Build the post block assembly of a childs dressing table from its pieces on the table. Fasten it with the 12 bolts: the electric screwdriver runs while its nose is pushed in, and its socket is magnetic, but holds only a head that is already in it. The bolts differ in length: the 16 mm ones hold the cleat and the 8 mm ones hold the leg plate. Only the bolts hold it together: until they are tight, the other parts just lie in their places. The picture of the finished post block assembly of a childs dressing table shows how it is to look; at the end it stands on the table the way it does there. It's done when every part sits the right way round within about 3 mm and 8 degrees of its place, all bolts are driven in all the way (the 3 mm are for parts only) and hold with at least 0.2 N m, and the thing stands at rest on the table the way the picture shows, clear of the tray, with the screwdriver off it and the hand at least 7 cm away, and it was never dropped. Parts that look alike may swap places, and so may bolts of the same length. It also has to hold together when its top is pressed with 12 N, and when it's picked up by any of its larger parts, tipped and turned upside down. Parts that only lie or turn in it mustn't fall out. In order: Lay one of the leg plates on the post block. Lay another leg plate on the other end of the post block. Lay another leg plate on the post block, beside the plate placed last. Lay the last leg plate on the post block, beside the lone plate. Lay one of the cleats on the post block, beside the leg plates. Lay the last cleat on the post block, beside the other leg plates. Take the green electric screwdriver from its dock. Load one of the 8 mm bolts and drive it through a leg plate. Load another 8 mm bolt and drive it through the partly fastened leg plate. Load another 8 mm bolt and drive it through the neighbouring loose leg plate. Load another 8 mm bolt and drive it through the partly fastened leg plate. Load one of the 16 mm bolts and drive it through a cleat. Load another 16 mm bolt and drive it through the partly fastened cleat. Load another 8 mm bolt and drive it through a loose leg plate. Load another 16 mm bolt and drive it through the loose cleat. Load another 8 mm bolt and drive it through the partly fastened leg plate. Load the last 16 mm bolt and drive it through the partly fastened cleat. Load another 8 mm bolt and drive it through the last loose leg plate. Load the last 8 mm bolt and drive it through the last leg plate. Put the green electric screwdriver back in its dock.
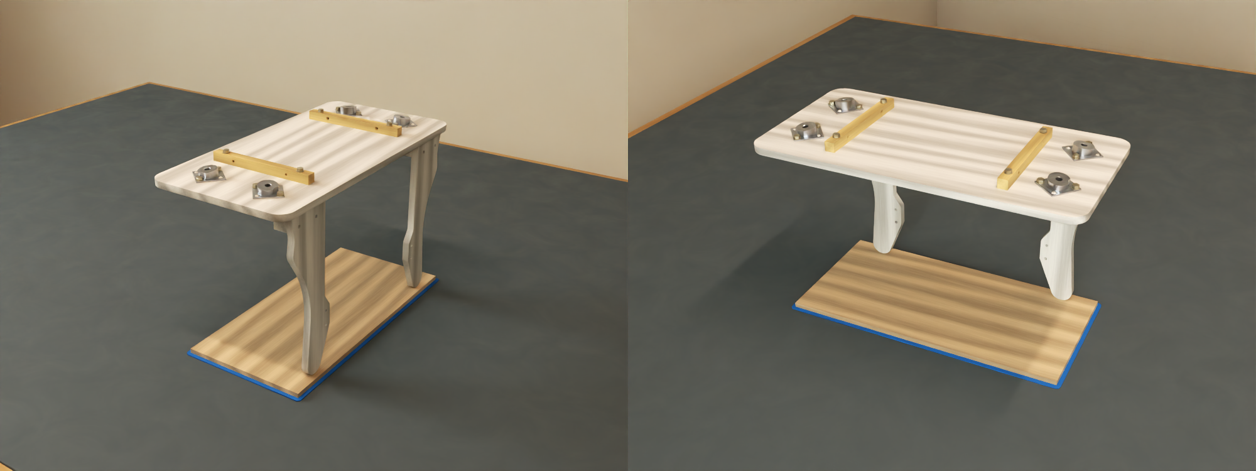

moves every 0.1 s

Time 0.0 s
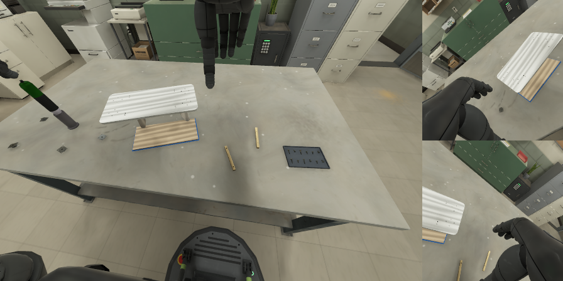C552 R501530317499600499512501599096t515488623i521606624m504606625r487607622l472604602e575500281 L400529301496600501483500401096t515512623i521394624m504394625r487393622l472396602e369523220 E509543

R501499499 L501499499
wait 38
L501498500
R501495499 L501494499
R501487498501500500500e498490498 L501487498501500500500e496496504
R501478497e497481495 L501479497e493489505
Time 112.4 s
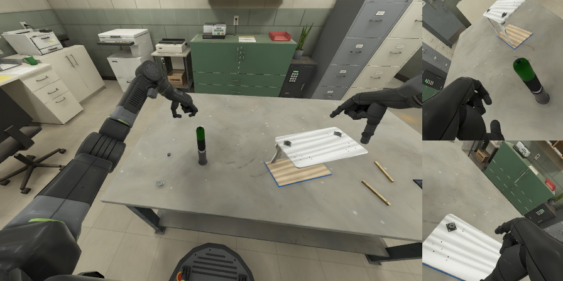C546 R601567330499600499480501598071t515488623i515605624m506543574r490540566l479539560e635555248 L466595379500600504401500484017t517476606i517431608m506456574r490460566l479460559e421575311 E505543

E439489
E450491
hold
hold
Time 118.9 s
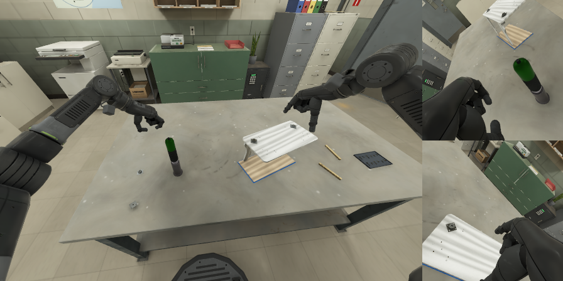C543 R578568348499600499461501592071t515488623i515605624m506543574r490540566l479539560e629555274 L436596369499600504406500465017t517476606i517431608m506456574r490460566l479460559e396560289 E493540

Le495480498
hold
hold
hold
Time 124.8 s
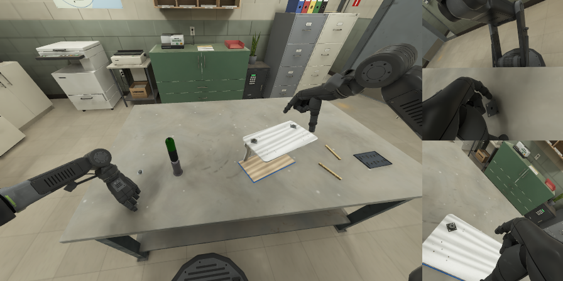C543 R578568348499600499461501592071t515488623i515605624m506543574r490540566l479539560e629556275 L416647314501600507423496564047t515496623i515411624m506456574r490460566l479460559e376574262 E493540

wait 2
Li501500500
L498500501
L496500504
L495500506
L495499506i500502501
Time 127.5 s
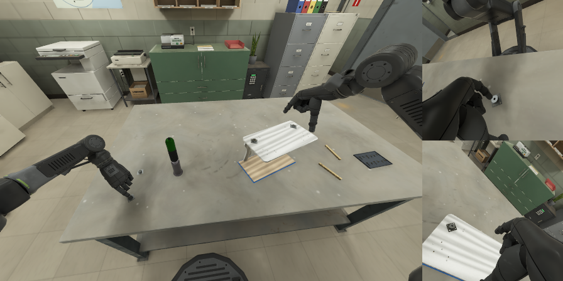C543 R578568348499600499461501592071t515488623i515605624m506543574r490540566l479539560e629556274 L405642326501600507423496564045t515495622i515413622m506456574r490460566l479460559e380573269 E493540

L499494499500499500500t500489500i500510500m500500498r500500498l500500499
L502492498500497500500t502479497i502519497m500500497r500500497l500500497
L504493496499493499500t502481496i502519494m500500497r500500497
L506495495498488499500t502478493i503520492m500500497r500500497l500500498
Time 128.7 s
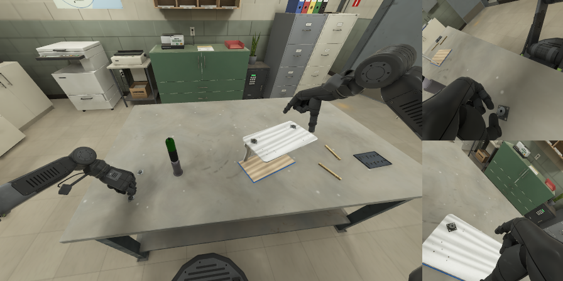C543 R578569348499600499461501592071t515488623i515605624m506543574r490540566l479539560e629556275 L412645321501600503401500516004t517466607i518439608m506456574r490460565l479460559e373573257 E493540

L504505496501492500500t500506500i499494500r500500501
hold
hold
hold
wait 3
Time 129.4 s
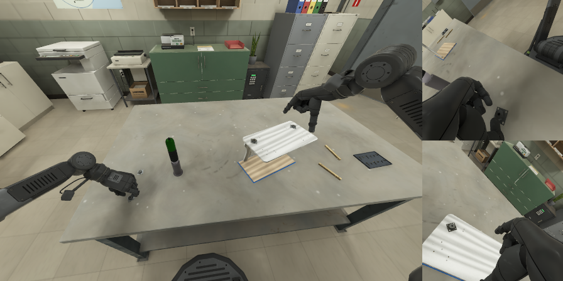C543 R578569348499600499461501592071t515488623i515605624m506543574r490540566l479539560e629556275 L413646320501600504400500509012t517472607i517433608m506456574r490460566l479461560e372573255 E493540

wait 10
L500500500
L500502500500501500500
L501506499500502500500
L501509499500503500500
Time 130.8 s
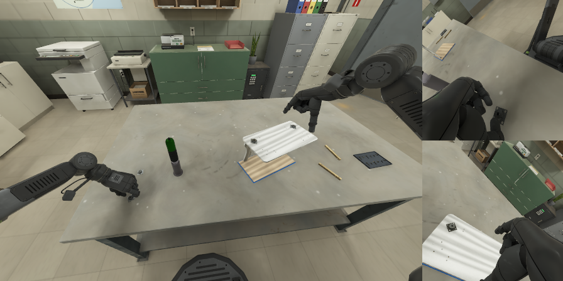C543 R578569348499600499461501592071t515488623i515605624m506543574r490540566l479539560e629556275 L413648320501600504401500511012t517472607i517433608m506456574r490460566l479461560e373574255 E493540

L501511499500503500500
L501509499
L501507499
L500504499
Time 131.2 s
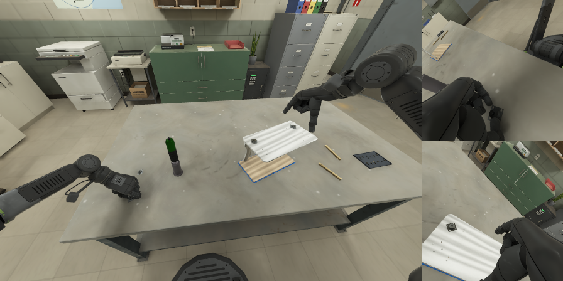C543 R578569348499600499461501592071t515488623i515605624m506543574r490540566l479539560e629556275 L413651320501600504401500513012t517472607i517433608m506456574r490460566l479461560e374576256 E493540

L499502500
hold
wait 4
Lt500497500i500503500
L500499499t500495500i501505500
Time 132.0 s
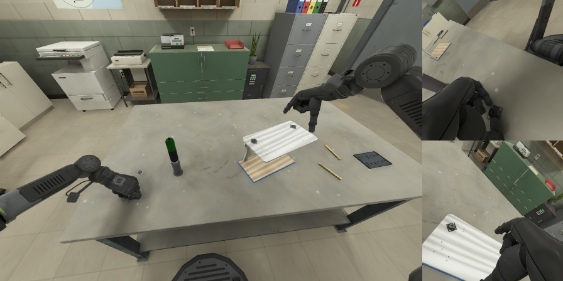C543 R578569348499600499461501592071t515488623i515605624m506543574r490540566l479539560e629556275 L413652320501600504401500513012t517472607i517434608m506456574r490460566l479461560e374576257 E493540

Li501505500
Li501506500
Li500505500
Lt500503499i500501499
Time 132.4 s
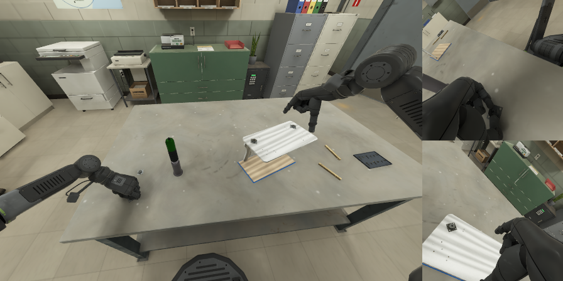C543 R578569348499600499461501592071t515488623i515605624m506543574r490540566l479539560e629556275 L413652320501600504401500513005t517468607i518440609m506456574r490460566l479461560e374576257 E493540

Lt500500498i500503497m500500498r500499499l500500499
Lt501496498i501504497m500500497r500500497l501500497
Li501504498m500500497
Lt500495498i501505498m500500497r500500497l501499497
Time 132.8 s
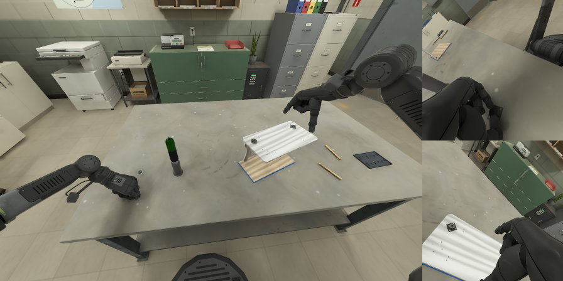C543 R578569348499600499461501592071t515488623i515605624m506543574r490540566l479539560e629556275 L413652320501600504401500513005t518468606i518440607m506456571r490460563l479461557e374576256 E493540

Li501506498m500500497r500500497l501500497
Lm500500497r500500497l500500498
Lm500500497r500500497l500500498
Lm500500497r500500497l500500498
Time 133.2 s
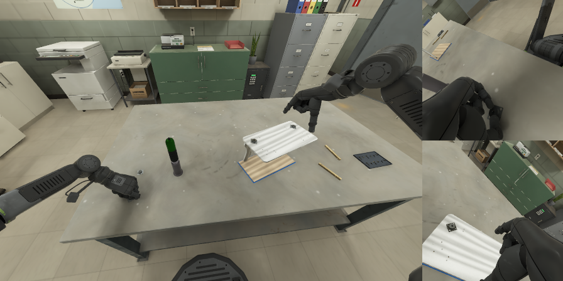C543 R578569348499600499461501592071t515488623i515605624m506543574r490540566l479539560e629556275 L413652320501600504401500513005t518468607i518440608m507456567r491460560l479461554e374576257 E493540

Lm500500497l500499498
Lm500500497r500499498l500499498
Lm500500497
Lm500499498r499499499l500499499
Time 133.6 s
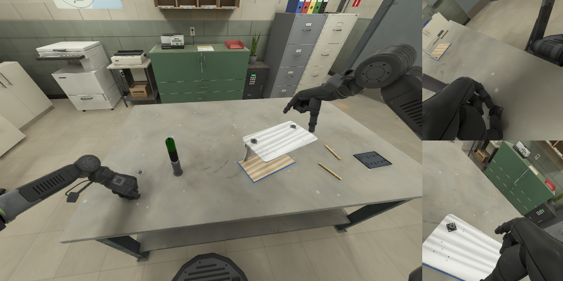C543 R578569348499600499461501592071t515488623i515605624m506543574r490540566l479539560e629556275 L413652320501600504401500513005t518468607i518440608m507456563r490459557l479459552e374576257 E493540

Lr499499499
Ll500499499
Lr500499499
Lr500498499
hold
L501498499
L501493499
L500484500
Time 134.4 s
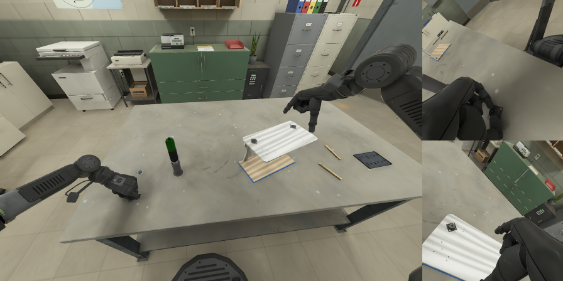C543 R578569348499600499461501592071t515488623i515605624m506543574r490540566l479539560e629556275 L413651320501600504401500513005t518468606i518440608m507455563r490457556l478458551e374576256 E493540

L499472500500500500500e495486498
L500464500
L500460500
L500459500
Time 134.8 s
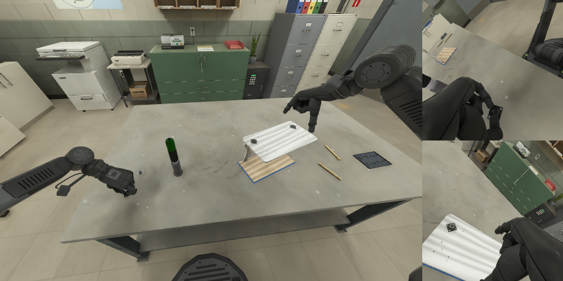C543 R578569349499600499461501592071t515488623i515605624m506543574r490540566l479539560e629556275 L413639320501600504401500513005t518468606i518440608m507455563r490457556l478458551e372571255 E493540

L500458500
L500458499
L500459499i501507496
L500458499
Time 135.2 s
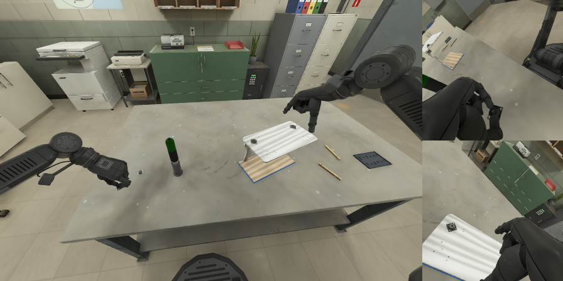C543 R578569349499600499461501592071t515488623i515605624m506543574r490540566l479539560e629556275 L413623320501600504401500513005t518468606i518440608m507455563r490457556l478458551e370566253 E493540

L500458499i501506496e497485500
L500458499
L500458500
L499458500
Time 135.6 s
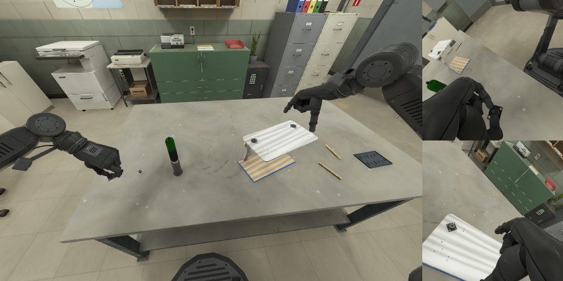C543 R578568348499600499461501592071t515488623i515605624m506543574r490540566l479539560e629555275 L413606320501600504401500513005t518468606i518440608m507455563r490457556l478458551e369560253 E493540

L500458500
L500459500
L500461499
L500466499t499497498e501488504
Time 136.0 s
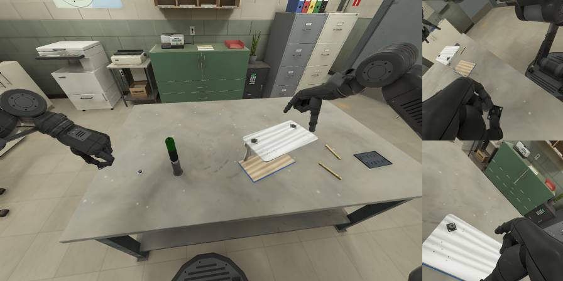C543 R578568348499600499461501592071t515488623i515605624m506543574r490540566l479539560e629555275 L413590320501600504401500513005t518468606i518440608m507455563r490457556l478458551e369556254 E493540

L501474499
L500484499
hold
hold
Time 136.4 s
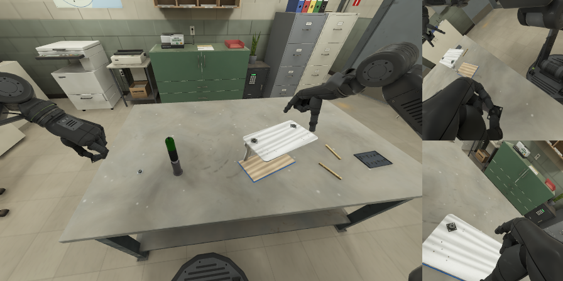C543 R578568348499600499461501592071t515488623i515605624m506543574r490540566l479539560e629555275 L413583320501600504401500513005t518468606i518440608m507455563r490457556l478458551e369553255 E493540

L500499499
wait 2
B500499500
B500492500
B500483500
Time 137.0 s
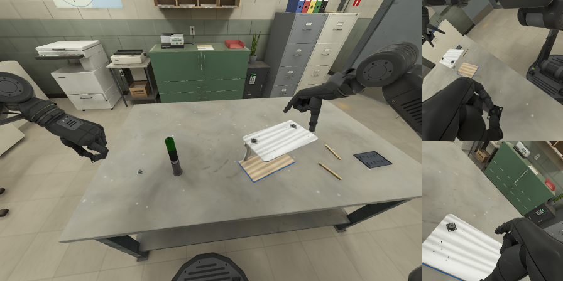C543 R579568348500600499461501592071t515488623i515605624m506543574r490540566l479539560e630555275 L414583320501600504401501513005t518468606i518440608m507455563r490457556l478458551e371553255 E493540

B500472500
B500462500
B500454500
B500448500
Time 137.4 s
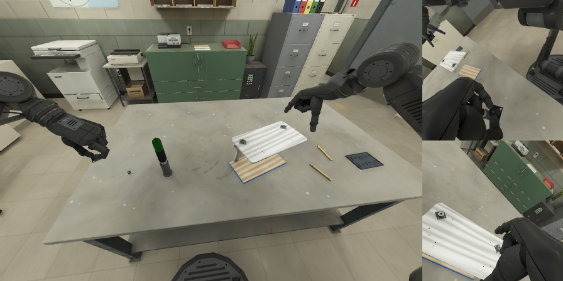C543 R579568348499600499461501592071t515488623i515605624m506543574r490540566l479539560e630555274 L414583320501600504401500513005t518468606i518440608m507455563r490457556l478458551e370553256 E493540

B500443500
B500438500
B501436500
B501436500
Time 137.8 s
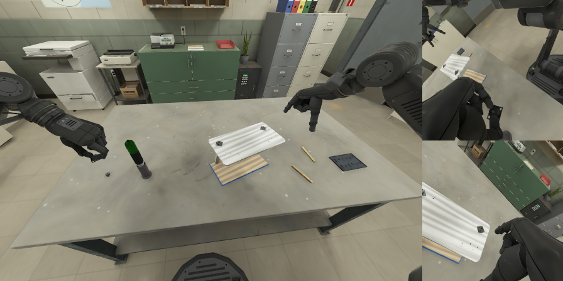C543 R578568348499600499461501592071t515488623i515605624m506543574r490540566l479539560e629555275 L413583320501600504401500513005t518468606i518440608m507455563r490457556l478458551e370553255 E493540

B500437500
B500442501
B500446501
B500453500
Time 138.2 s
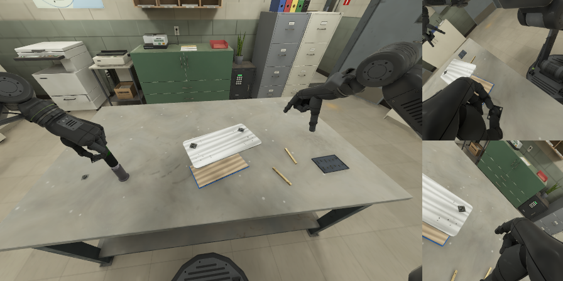C543 R578568348499600499461501592071t515488623i515605624m506543574r490540566l479539560e628555275 L413582320500600504401500513005t518468606i518440608m507455563r490457556l478458551e368553255 E493540

B500460500
B500470500
B500479500
B500489500
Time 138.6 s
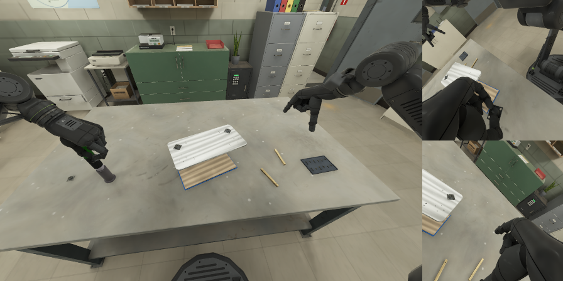C543 R578568348499600499461501592071t515488623i515605624m506543574r490540566l479539560e627555275 L412582320500600504401500513005t518468606i518440608m507455563r490457556l478458551e368553255 E493540

hold
hold
hold
hold
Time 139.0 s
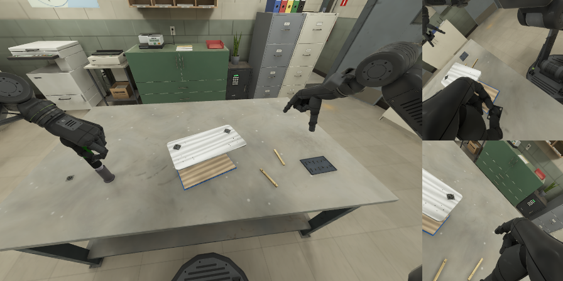C543 R578568348499600499460501592071t515488623i515605624m506543574r490540566l479539560e629555275 L413583320501600504401500513005t518468606i518440608m507455563r490457556l478458551e370553255 E493540

hold
hold
hold
Lt499497498
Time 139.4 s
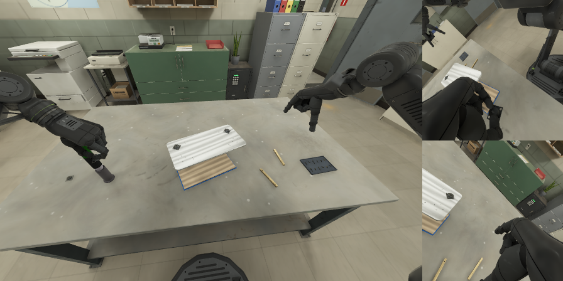C543 R578568348499600499461501592071t515488623i515605624m506543574r490540566l479539560e629555275 L413583320501600504401500513005t518468606i518440608m507455563r490457556l478458551e369553255 E493540

hold
hold
hold
hold
Li501507497
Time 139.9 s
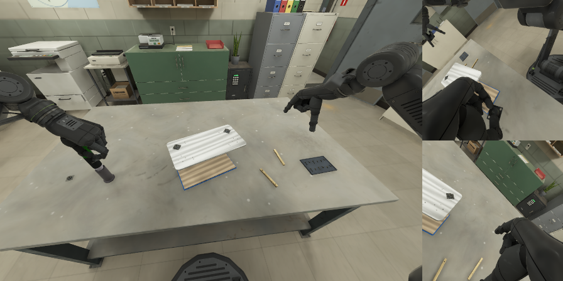C543 R578568348499600499461501592071t515488623i515605624m506543574r490540566l479539560e629555275 L413583320501600504401500513005t517468606i518440608m507455563r490457556l478458551e369553255 E493540

hold
hold
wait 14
L500498499
L500495499
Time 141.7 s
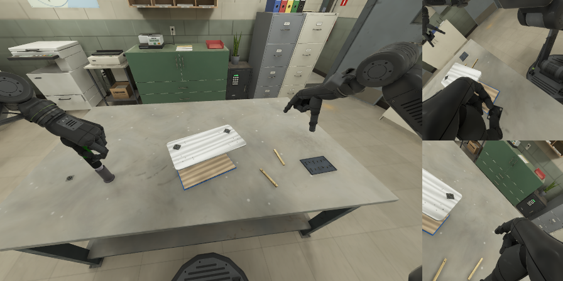C543 R578568348499600499461501592071t515488623i515605624m506543574r490540566l479539560e629555275 L413583320501600504401500513005t517468606i518440608m507455563r490457556l478458551e369553255 E493540

L501491500
L504486501t499497498
L509485503500498500500
L518488506500497500500
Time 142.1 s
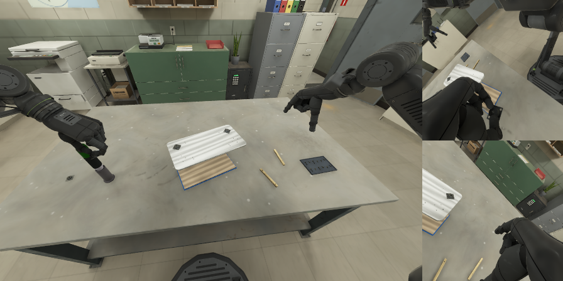C543 R578568348499600499461501592071t515488623i515605624m506543574r490540566l479539560e629555275 L415578320501600504401500513005t517468607i518440608m507455563r490457556l478458551e370552257 E493540

L527493509500496500500
L537499513500494500500
L542504515500493500500
L545506516500492500500e512499522
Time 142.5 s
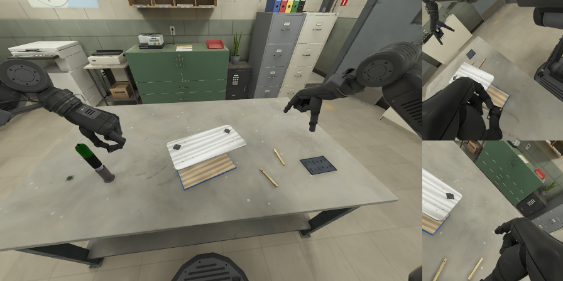C543 R578568348499600499461501592071t515488623i515605624m506543574r490540566l479539560e629555275 L428578325500600503400500505005t517468607i518440608m507455563r490457556l478458551e373552264 E493540

L546506516501492500500
L545506516501492500500i501507496
L545507516501493499500
L545507516501493499500e519499524
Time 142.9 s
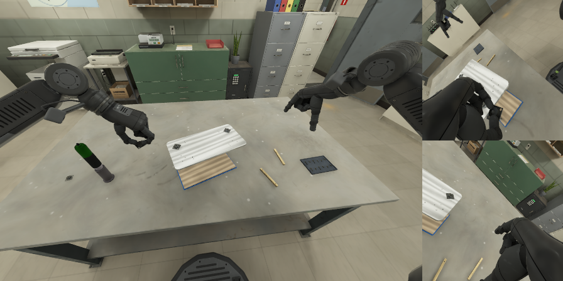C543 R578567348499600499461501592071t515488623i515605624m506543574r490540566l479539560e629555275 L446580332500600503400500495005t517468607i518440608m507455563r490457556l478458551e379551273 E493540

L545506516501493500500
L545506516500492500500
L544507515500492500500
L544507515501492499500
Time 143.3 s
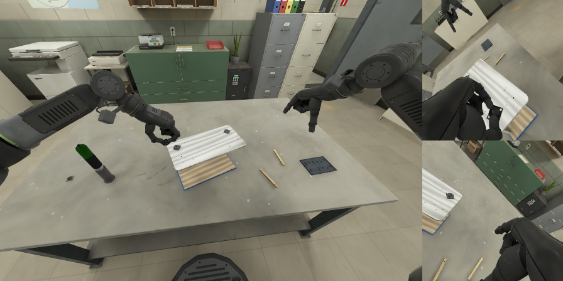C543 R578569348499600499461501592071t515488623i515605624m506543574r490540566l479539560e629556274 L464584339499600503401500485005t517468607i518440608m507455563r490457556l478458551e388552283 E493540

L544506515501492499500e526496523
L545507515501492500500
L545507515501493500500
L545506516501493500500
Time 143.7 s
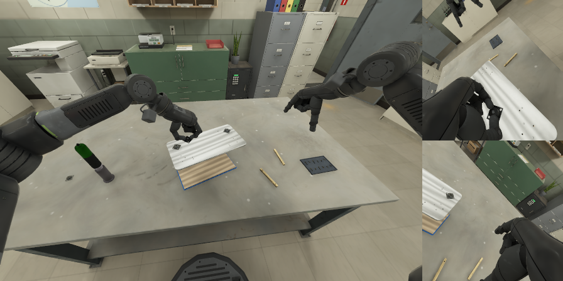C543 R578568348499600499461501592071t515488623i515605624m506543574r490540566l479539560e629555274 L482586345499600503403500474005t517468607i518440608m507455563r490457556l478458551e400550292 E493540

L544507516501493500500
L544507516501492500500e537496518
L544507516501492499500
L544506517501492499500
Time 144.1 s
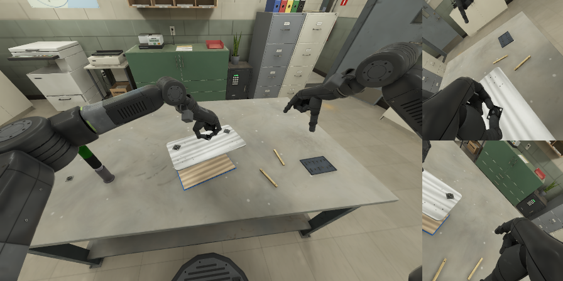C543 R578568348499600499461501592071t515488623i515605624m506543574r490540566l479539560e628555274 L499590352498600503406500465005t517468607i518440608m507455563r490457556l478458551e415550300 E493540

L544507516500493499500
L544506516500493500500e546498512
L542508516501493500500
L536510514501493500500
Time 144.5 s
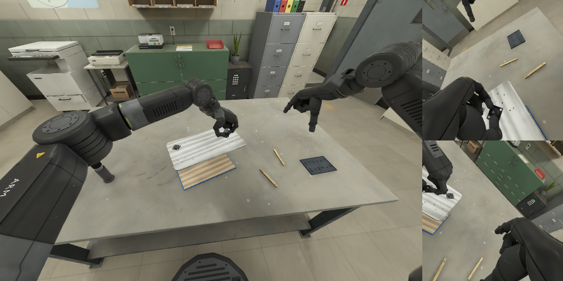C543 R578568348499600499461501592071t515488623i515605624m506543574r490540566l479539560e628555274 L517593358498600503410500456005t517468607i518440608m507455563r490457556l478458551e432549305 E493540

L529513510501494500500
L518516506
L510516503501498500500
L503513501
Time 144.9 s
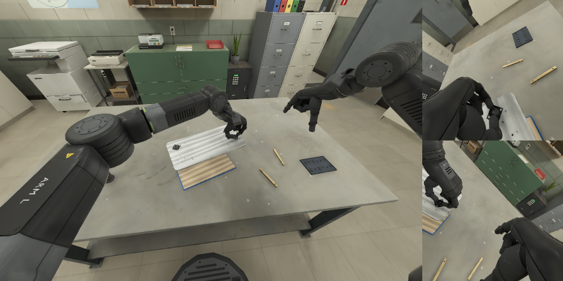C543 R578568348499600499461501592071t515488623i515605624m506543574r490540566l479539560e628555274 L526599361498600503413499451005t517468607i518440608m507455563r490457556l478458551e442552306 E493540

L501509499
hold
hold
L499498499
